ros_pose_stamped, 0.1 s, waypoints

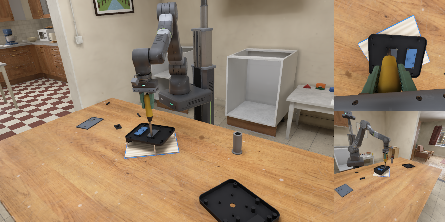R 504 396 230, -2 -1 -100, 66 -75 -1, 34. Base. Camera 930 1305 630, -46 -79 -40, -85 53 -8
pose: {position: {x: 0.5039, y: 0.3956, z: 0.2295}, orientation: {x: -0.935, y: -0.355, z: 0.009, w: 0.001}}
gripper: {position: 0.0336}
base: {forward: 0.0000, left: 0.0000, turn_left: 0.000}

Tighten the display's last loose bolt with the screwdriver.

pose: {position: {x: 0.5043, y: 0.3956, z: 0.2242}, orientation: {x: -0.934, y: -0.357, z: 0.011, w: -0.002}}
gripper: {position: 0.0000}
base: {forward: 0.0002, left: -0.0008, turn_left: 0.000}
